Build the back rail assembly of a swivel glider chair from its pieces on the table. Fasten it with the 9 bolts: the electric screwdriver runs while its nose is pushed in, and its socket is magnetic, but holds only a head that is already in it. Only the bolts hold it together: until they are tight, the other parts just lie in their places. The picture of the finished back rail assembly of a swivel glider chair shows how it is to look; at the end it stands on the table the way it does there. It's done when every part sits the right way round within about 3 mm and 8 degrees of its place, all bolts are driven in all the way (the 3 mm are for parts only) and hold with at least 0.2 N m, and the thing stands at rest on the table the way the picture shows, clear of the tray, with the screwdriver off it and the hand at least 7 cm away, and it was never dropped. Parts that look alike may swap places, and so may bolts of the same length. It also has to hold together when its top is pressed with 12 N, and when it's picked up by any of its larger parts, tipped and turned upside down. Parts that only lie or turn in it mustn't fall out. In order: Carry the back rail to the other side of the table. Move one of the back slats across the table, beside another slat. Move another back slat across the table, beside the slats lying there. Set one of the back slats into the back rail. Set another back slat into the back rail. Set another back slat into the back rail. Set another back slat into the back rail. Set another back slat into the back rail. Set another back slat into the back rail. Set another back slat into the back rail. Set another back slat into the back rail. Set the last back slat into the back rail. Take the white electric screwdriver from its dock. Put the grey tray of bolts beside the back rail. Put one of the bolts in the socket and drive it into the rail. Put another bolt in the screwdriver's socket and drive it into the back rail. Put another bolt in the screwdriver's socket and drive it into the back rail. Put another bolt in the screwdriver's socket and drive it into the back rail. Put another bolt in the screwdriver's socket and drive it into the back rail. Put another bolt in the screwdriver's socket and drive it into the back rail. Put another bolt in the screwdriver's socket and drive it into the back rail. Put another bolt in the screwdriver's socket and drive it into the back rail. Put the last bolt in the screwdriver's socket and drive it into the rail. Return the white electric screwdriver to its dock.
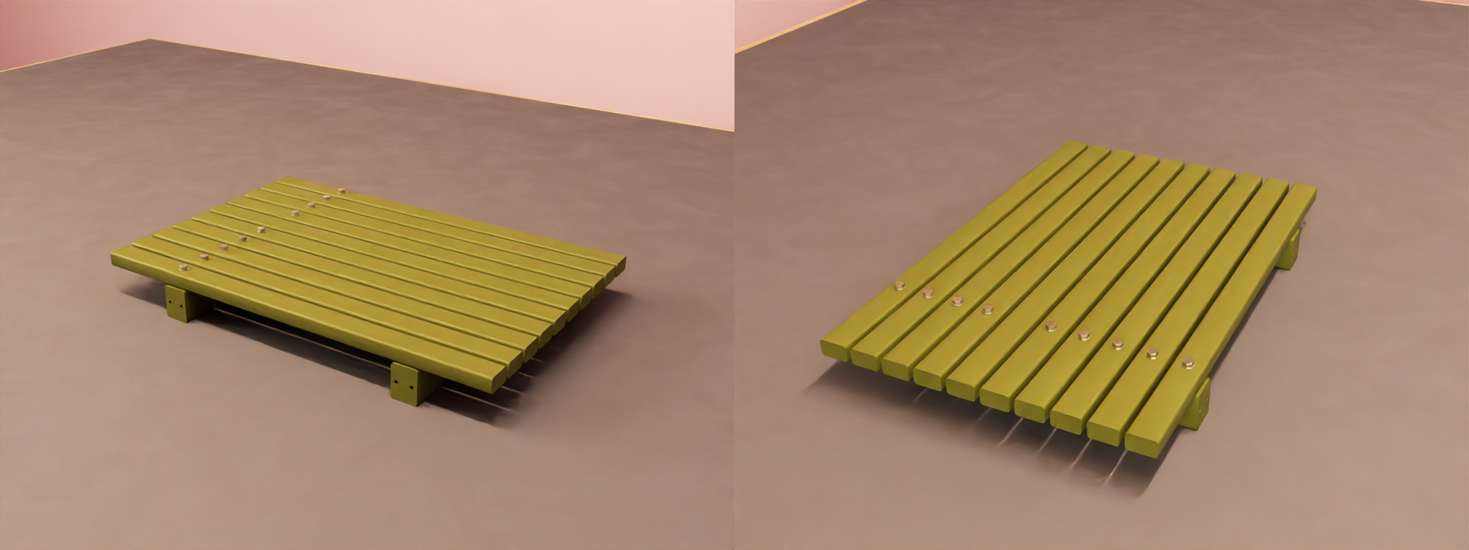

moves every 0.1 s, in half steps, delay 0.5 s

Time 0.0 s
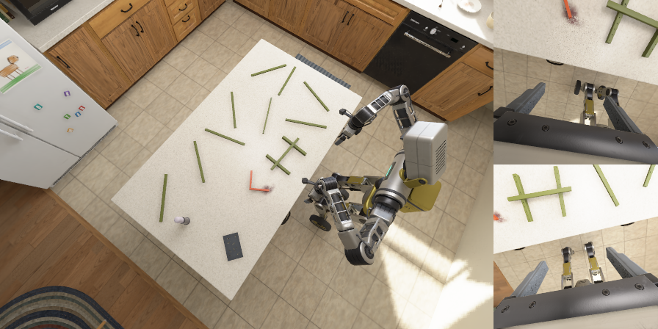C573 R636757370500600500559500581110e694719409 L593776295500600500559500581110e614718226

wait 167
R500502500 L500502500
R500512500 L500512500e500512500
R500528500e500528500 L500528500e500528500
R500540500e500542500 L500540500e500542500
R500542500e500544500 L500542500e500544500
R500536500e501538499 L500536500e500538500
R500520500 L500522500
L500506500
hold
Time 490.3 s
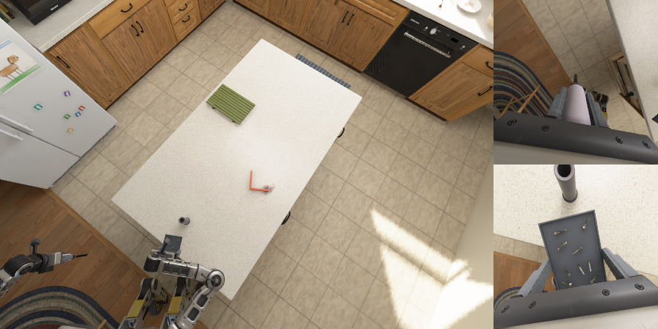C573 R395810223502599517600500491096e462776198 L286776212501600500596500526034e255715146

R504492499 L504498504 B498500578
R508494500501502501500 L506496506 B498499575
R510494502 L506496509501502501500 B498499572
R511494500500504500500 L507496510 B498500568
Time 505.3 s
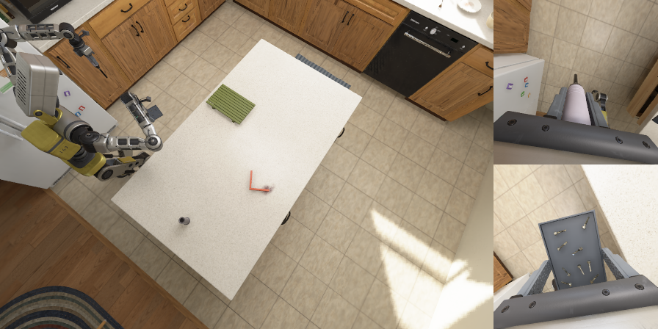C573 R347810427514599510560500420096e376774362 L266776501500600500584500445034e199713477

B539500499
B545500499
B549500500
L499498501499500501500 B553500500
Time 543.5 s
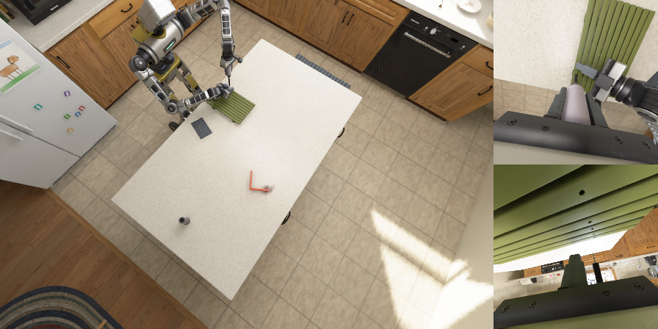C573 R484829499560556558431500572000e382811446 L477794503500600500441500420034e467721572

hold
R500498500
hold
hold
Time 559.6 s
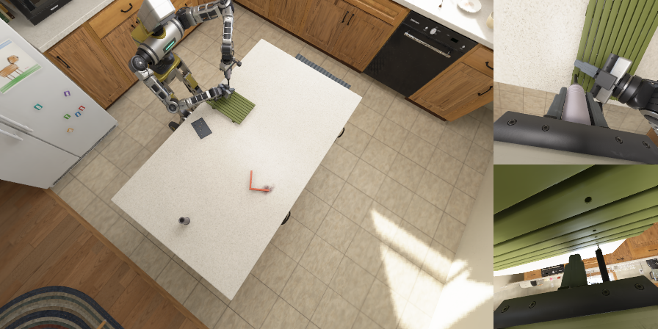C573 R485832500559557557431500572000e384811448 L475802504500600499441499420034e474736576

hold
hold
hold
hold
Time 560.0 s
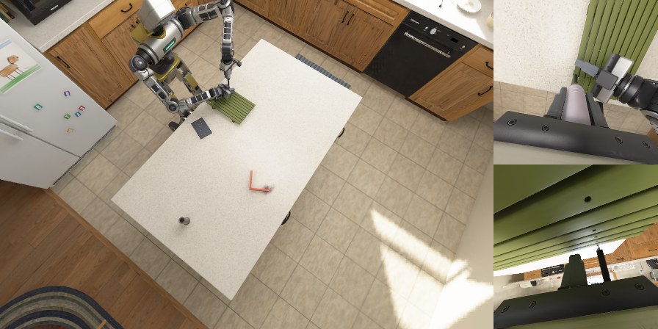C573 R485832500559557557431500572000e384811448 L476802504500600499441500420034e474736576

hold
hold
hold
hold
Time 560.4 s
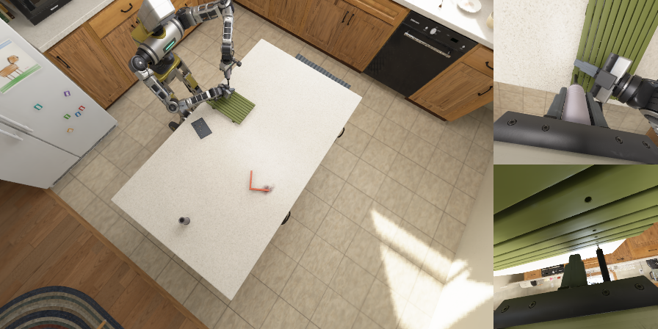C573 R485832500559557557431500572000e384811448 L475802504499600499441499420034e474736576

hold
L503508503e508530500
L501502501
L500494500
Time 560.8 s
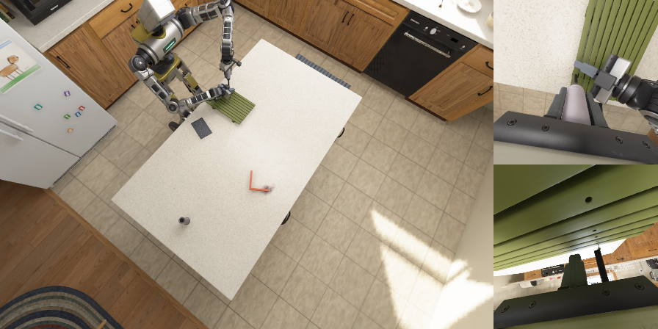C573 R485832500559557557431500572000e384811448 L475802504500600498440499420034e474736576

L497492500
L499494499
hold
hold
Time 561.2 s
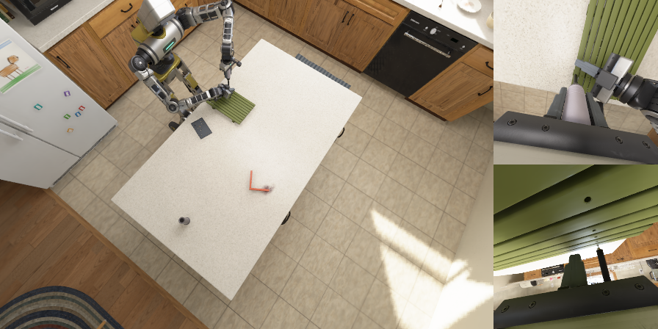C573 R485833500559557557431500572000e384811448 L476802505500600500441500420034e475738576

hold
hold
hold
hold
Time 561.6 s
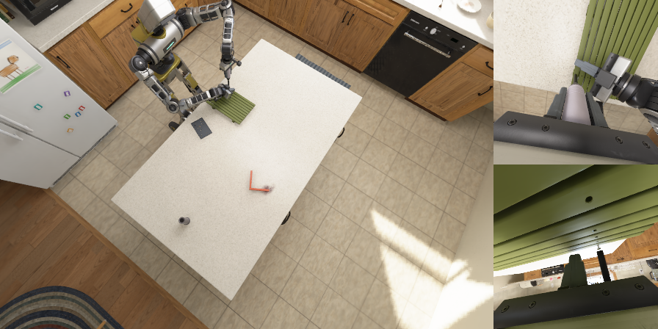C573 R485832500559557557431500572000e384811448 L475801504500600500441500420034e475739576

L500504500
L500506500
L500506500
L500506500
L500508500
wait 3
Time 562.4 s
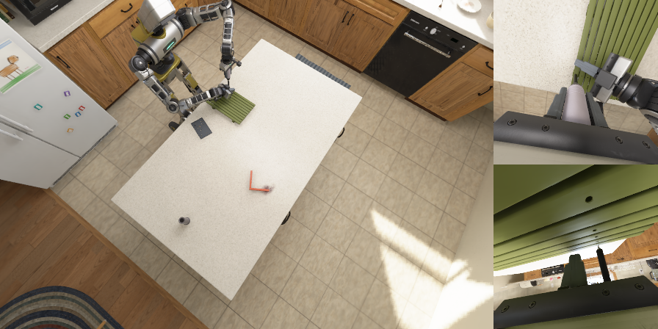C573 R485833500559557557431500572000e384811448 L475801504500600500441500420034e475739576

hold
hold
L500508500
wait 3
L501504501
hold
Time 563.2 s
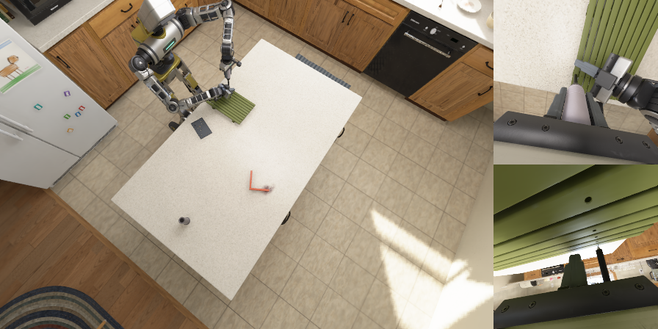C573 R485833500559557557431500572000e384811448 L475802504500600500441500420034e475739576

hold
L500504500
hold
L500506500
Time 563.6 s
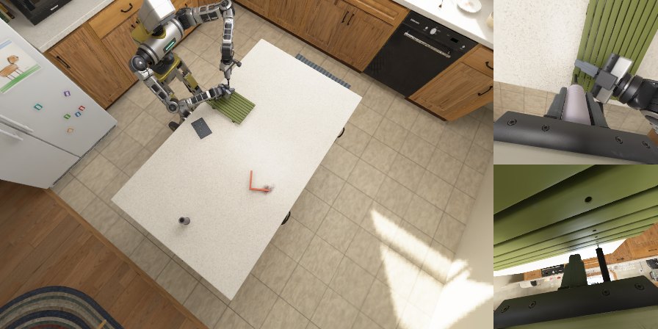C573 R485833500559557557431500572000e384811448 L475802504500600500441500420034e475740576

hold
hold
L500506500
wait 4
Le506528503
L501496501
L501488501
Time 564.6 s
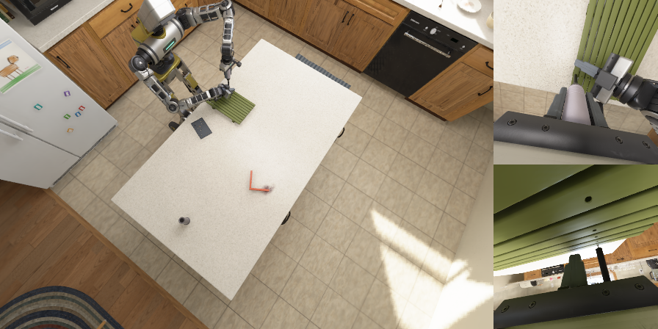C573 R485832500559557557431500572000e384811448 L475802504500600500441500420034e475740576

L501488501
hold
hold
hold
hold
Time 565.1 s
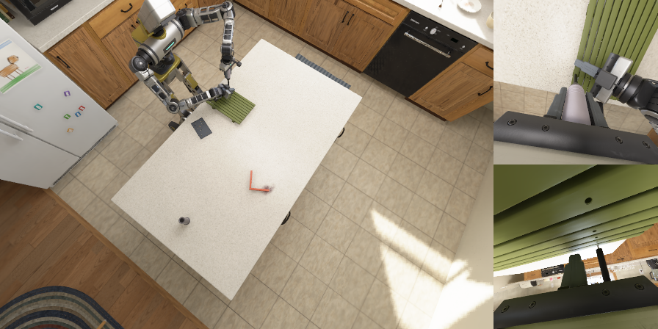C573 R485833500559557557431500572000e384812448 L475802504499600500441500420034e476743576

hold
hold
hold
hold
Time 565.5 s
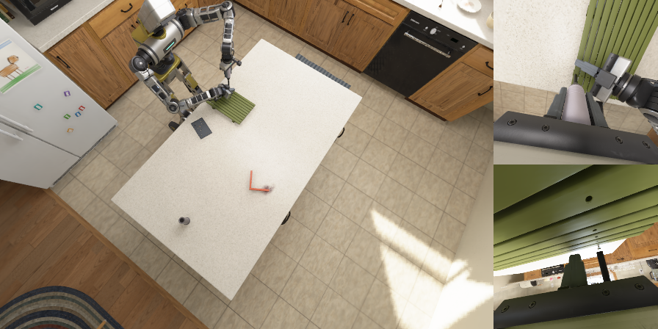C573 R485832500559557557431500572000e384811448 L476801505500600500441500420034e476742577

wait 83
L500496500
L501490499
L504486496
L507488493
L509492494
hold
hold
L500498500
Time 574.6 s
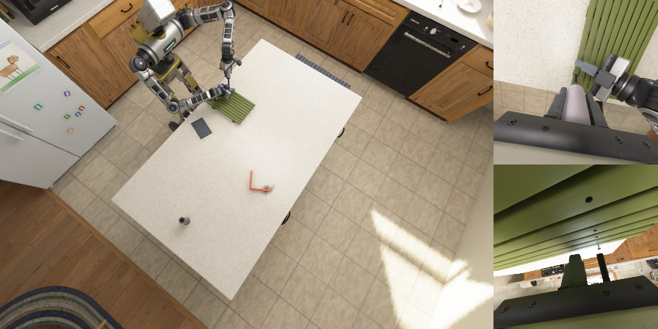C573 R485833500559557557431500572000e384811448 L476799504500600500441500420034e475742577

hold
hold
hold
hold
hold
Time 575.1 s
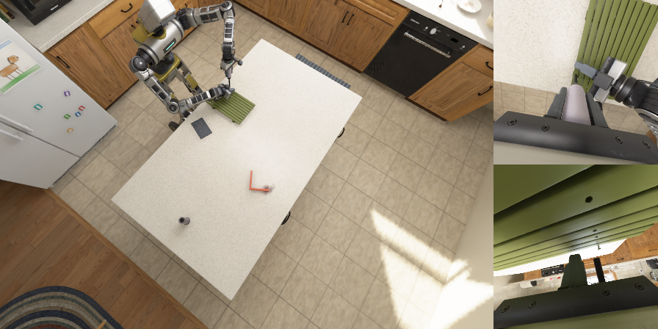C573 R485833500559557557431500572000e384811448 L477798503500600500441500420034e475742576

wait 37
L496500501
L491502503
L490504504
L493504504
L497504503
L499506501
hold
L499500499
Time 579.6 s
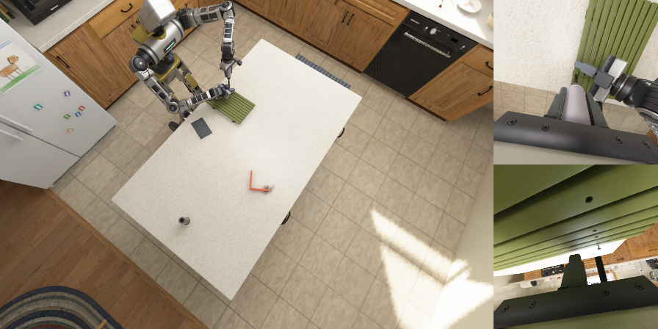C573 R485833500559557557431500572000e384811448 L476799504500600500440500420034e475742576

hold
hold
L500498500
hold
